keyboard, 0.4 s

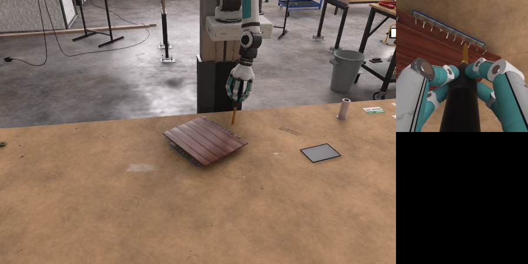R 175 656 1249, -18 97 -16, 19 -13 -97, 27, tips 0 -20 146, 20 -7 147, 14 18 146, -12 18 146, -20 -6 146. Base. Camera 864, 0 56 83, 100 0 0

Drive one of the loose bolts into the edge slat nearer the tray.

> a3 r2 s14 k3 e35 l8 x15 index 0 1 0
